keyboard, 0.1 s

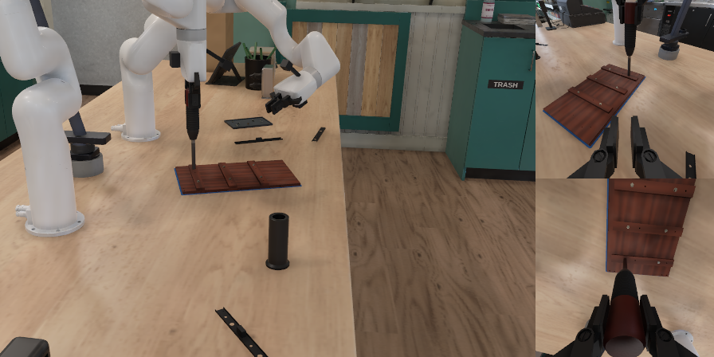R -189 377 1524, -1 100 -1, 32 0 -95, 34. L 31 446 1723, -66 35 -66, -71 0 70, 14. Camera 593, 1 37 93, 100 -2 0

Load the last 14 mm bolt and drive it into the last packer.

R> x34
